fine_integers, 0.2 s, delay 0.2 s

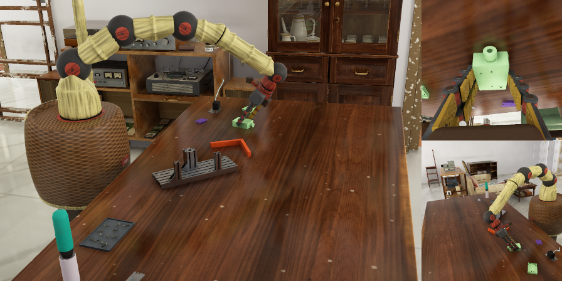R 598 374 30, -54 19 -82, -33 -95 0, 49. Base. Camera 1055 -1627 809, -27 88 -39, 96 27 -4
59768,37448,3006,-28628,4769,9028,4886,0,0,0

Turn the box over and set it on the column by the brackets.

59810,37477,4940,-28661,4928,8944,4017,-2,10,1
